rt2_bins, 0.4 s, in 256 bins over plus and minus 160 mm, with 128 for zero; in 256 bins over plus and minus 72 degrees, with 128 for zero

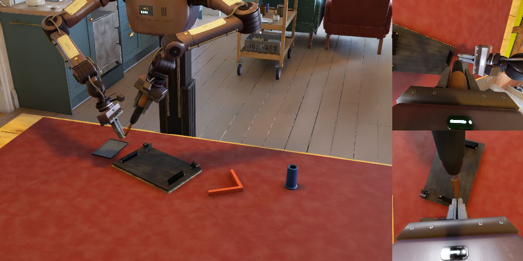R 457 -31 141, 0 44 -90, 100 0 0, 2. L 459 60 275, 0 -49 -87, -8 -87 49, 34. Base. Camera 1922 746 1007, -85 -27 -46, -30 95 -1

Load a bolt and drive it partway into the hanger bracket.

0 128 128 128 128 128 128 255 128 128 128 131 145 159 255 128 128 128
